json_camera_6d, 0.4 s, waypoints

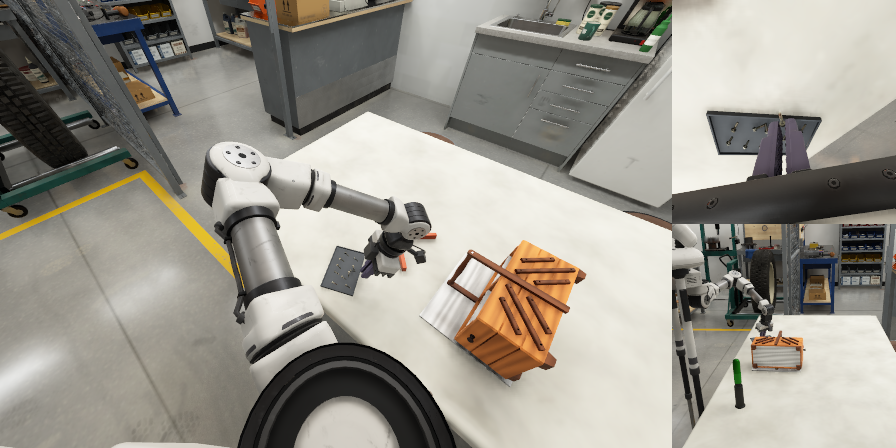R 82 133 704, -37 62 69, 6 76 -65, 6. Base. Head 5 49. Camera 664, 0 -65 -76
{"arm": {"position": [0.082, 0.133, 0.704], "rotation": [0.925, 0.203, 0.321, 0.061, 0.755, -0.653], "gripper": 0.006}, "base": [0.000, 0.000, 0.000], "head": [0.094, 0.857]}

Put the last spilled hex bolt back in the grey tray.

{"arm": {"position": [0.058, 0.115, 0.718], "rotation": [0.900, 0.413, 0.138, -0.239, 0.734, -0.636], "gripper": 0.004}, "base": [0.000, 0.000, 0.000], "head": [0.095, 0.857]}
